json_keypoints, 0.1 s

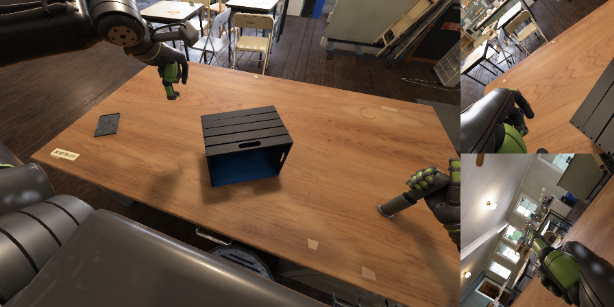R 474 -357 196, 26 95 18, 96 -27 2, 0, tips 66 95 80, 22 46 82, 5 41 77, -11 39 74, -30 51 77. L 433 295 319, 0 0 -100, -98 -18 0, 29, tips 16 -17 107, 16 -77 107, 6 -44 74, -10 -41 66, -21 -39 60. Base. Camera 89 25 596, 56 21 -80, 35 -94 0
{"right": {"points": [442.8, -470.7, 174.3, 464.3, -354.2, 196.0, 483.6, -359.5, 196.3], "thumb": [65.8, 94.8, 79.6], "index": [21.7, 45.8, 82.2], "middle": [5.0, 41.3, 77.4], "ring": [-11.3, 39.4, 74.2], "little": [-29.8, 51.0, 76.8]}, "left": {"points": [432.8, 294.9, 439.2, 408.9, 290.5, 319.2, 456.8, 299.1, 319.3], "thumb": [16.3, -16.9, 106.6], "index": [16.0, -77.4, 107.5], "middle": [6.3, -43.8, 73.8], "ring": [-9.9, -40.5, 65.6], "little": [-21.4, -39.1, 59.7]}, "base": [0.0, 0.0, 0.000]}

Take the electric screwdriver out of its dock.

{"right": {"points": [444.7, -469.8, 174.5, 464.8, -353.3, 197.2, 484.2, -358.5, 197.9], "thumb": [63.9, 95.5, 80.2], "index": [21.7, 45.4, 78.6], "middle": [4.9, 41.8, 72.8], "ring": [-11.4, 40.1, 70.7], "little": [-29.6, 51.4, 76.5]}, "left": {"points": [433.3, 295.3, 439.0, 409.2, 290.8, 319.0, 457.1, 299.3, 319.0], "thumb": [16.2, -16.8, 106.5], "index": [15.7, -77.5, 107.5], "middle": [6.3, -43.8, 73.9], "little": [-21.4, -39.1, 58.9]}}
